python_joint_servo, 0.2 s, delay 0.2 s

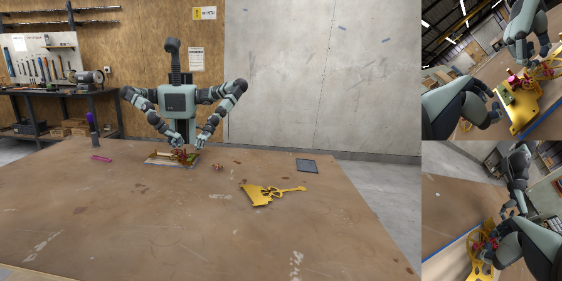R joints 105 7 63 71 25 -34 -98, 527 88 59, 2 8 -100, -7 99 8, 5, tips 15 27 90, 15 53 92, 6 37 62, -9 34 55. L joints 127 52 26 116 0 21 -53, 551 203 56, 27 -27 -92, -93 19 -33, 5, tips 15 -27 90, 15 -53 92, 6 -36 62, -9 -34 55. Torso joints 598. Base. Camera 1681 362 526, -94 -7 -34, -7 100 0
right.servo_j([1.832, 0.127, 1.097, 1.246, 0.442, -0.595, -1.708])
right.gripper.move(0.005)
right.move_thumb(0.015, 0.027, 0.090)
right.move_index(0.015, 0.053, 0.092)
right.move_middle(0.006, 0.037, 0.062)
right.move_ring(-0.009, 0.034, 0.055)
left.servo_j([2.219, 0.907, 0.459, 2.029, 0.007, 0.373, -0.926])
left.gripper.move(0.005)
left.move_thumb(0.015, -0.027, 0.090)
left.move_index(0.015, -0.053, 0.092)
left.move_middle(0.006, -0.036, 0.062)
left.move_ring(-0.009, -0.034, 0.055)
torso.move(0.598)
base.move(0.000, 0.000, 0.000)

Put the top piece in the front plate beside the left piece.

right.servo_j([1.895, 0.142, 1.113, 1.260, 0.458, -0.632, -1.678])
right.move_index(0.015, 0.052, 0.091)
right.move_ring(-0.009, 0.034, 0.056)
left.servo_j([2.218, 0.907, 0.459, 2.028, 0.007, 0.373, -0.926])
left.gripper.move(0.006)
left.move_middle(0.006, -0.037, 0.062)
